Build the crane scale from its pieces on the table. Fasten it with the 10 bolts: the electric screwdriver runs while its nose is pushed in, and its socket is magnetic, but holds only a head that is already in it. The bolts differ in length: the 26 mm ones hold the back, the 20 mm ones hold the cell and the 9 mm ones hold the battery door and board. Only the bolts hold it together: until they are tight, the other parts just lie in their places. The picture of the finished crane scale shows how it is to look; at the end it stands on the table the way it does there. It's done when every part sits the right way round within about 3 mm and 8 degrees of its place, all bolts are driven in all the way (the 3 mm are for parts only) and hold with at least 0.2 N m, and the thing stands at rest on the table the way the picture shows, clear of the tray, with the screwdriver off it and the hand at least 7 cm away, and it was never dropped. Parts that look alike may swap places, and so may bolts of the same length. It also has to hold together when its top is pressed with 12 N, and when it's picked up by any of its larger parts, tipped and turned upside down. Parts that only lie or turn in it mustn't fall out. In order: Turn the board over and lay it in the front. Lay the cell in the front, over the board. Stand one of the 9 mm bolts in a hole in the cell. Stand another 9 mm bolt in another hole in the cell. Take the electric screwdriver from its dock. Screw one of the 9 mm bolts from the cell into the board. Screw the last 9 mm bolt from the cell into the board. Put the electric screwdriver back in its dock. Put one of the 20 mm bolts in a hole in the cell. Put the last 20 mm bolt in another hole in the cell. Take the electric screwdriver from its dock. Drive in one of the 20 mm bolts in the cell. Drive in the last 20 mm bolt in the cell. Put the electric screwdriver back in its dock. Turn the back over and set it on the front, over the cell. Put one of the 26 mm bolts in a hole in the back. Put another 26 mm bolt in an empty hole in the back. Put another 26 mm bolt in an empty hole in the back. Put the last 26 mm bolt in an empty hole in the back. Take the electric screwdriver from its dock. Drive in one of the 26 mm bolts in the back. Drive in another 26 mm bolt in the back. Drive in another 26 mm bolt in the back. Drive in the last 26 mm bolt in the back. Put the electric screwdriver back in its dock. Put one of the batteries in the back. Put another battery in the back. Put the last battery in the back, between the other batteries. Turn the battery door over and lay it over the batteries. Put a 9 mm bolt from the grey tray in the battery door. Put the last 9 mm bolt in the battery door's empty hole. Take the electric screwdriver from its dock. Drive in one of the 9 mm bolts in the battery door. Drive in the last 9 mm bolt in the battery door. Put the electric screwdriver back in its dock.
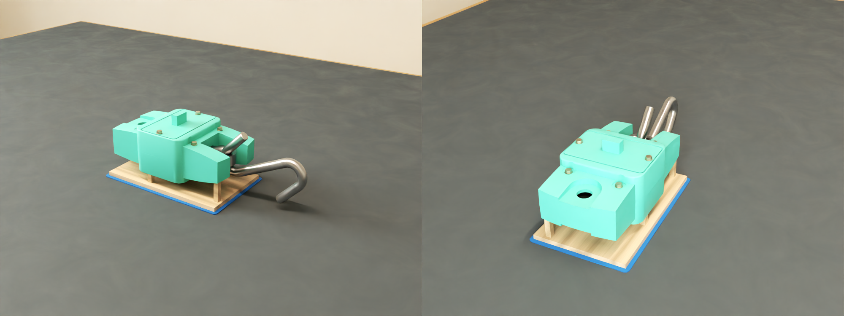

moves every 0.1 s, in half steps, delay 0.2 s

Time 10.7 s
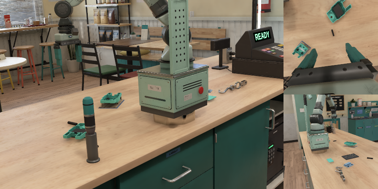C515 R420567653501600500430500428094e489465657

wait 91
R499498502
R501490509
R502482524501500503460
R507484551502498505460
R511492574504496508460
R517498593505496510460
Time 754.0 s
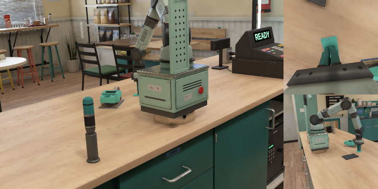C515 R495636766500600500479500402009e530507744

hold
R500500500500500500497
hold
R500498500
R500492500
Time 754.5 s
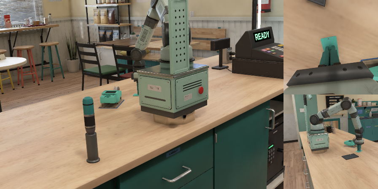C515 R495636766500600500480500402007e530507744

R500486500
R500480500
R500480500
R498482499
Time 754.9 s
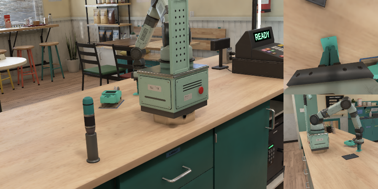C515 R495634766500600500480500402007e530506743

R498490499
hold
hold
hold
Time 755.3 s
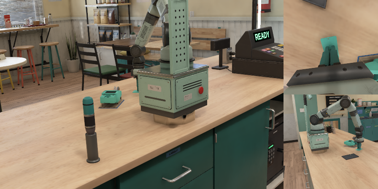C515 R495631766500600500480500402007e531503742

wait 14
R500496500
R499484497
R491470490
R476456478e496466482
R458448463
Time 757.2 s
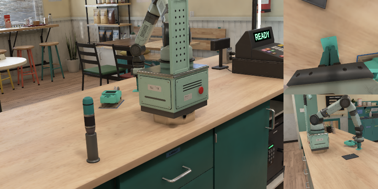C515 R494630766500600500480500402007e531502742

R443450447
R434458436
R430464430
R430468428499500502500e456472469
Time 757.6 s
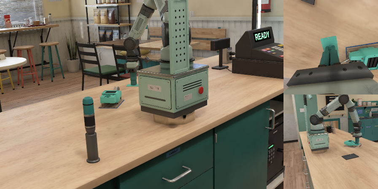C515 R484619756500600500480500402007e527494737

R429472425
R429478425
R435486432
R443496439
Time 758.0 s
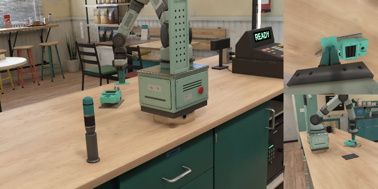C515 R469612740499600500480500402007e516487729

R453510449
R464522464
R480530480
R491530490499500502500
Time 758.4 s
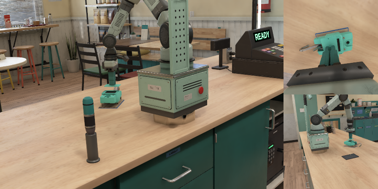C515 R458612728499600500480500402007e505485723

R497522497
R500512500
R500506500
hold
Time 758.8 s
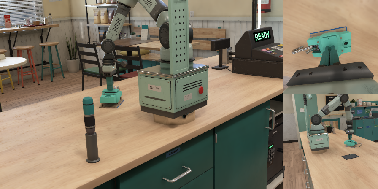C515 R456618726498600500480499402007e499489723

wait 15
R500502500
R500506500
R500506500499498497500
R500504500
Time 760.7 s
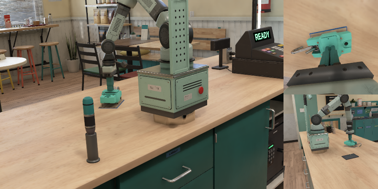C515 R456618726498600500480499402007e498489723

R500504500500500500500
hold
hold
R498502499
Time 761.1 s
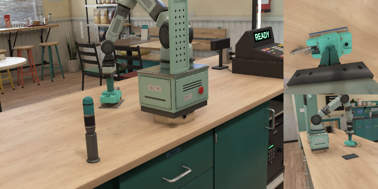C515 R456619726499600499480499402007e498490724

hold
R501502498
hold
R502502501
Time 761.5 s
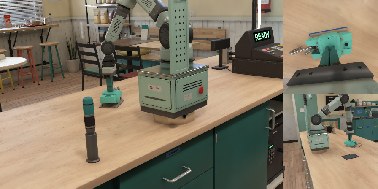C515 R456620726499600499480499402007e498491723

hold
R501504503
hold
R499504502
R499502502
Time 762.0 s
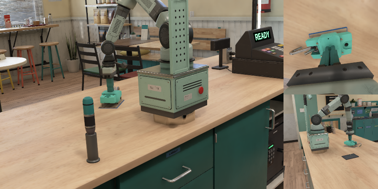C515 R456620726499600499480499402007e498491723

hold
R500502500
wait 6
Re463486461
hold
hold
hold
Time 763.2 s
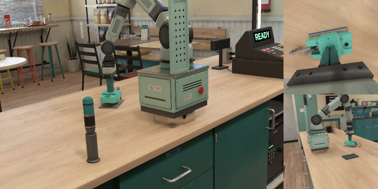C515 R456620726499600499480499402007e495489721

hold
hold
hold
R500504500500500500509
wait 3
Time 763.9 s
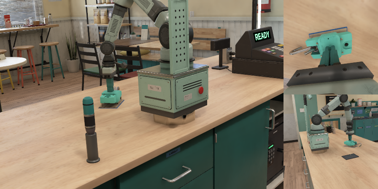C515 R456620726499600499480499402007e493489718

hold
hold
hold
hold
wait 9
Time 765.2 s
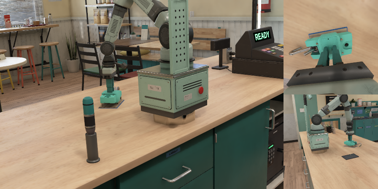C515 R456620726499600499480499402016e493489719

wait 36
R502496501
R502488501
R504478501
R509464503499496502500
R522458510495492507503
R548466522490484511500
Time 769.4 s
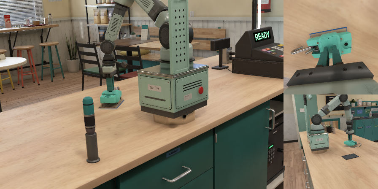C515 R456618726499600499480499402016e495487718

R568478529488476517496
R576492530486472521500
R578500531485472522500
R582506532487474523500
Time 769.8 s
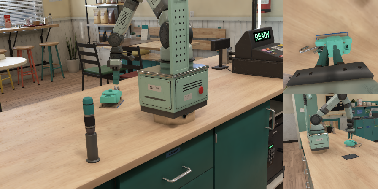C515 R466610730491599493492492401019e513483725

R583510530489474524500
R581514529491474524500
R582516527491474524500
R583516528491474524500
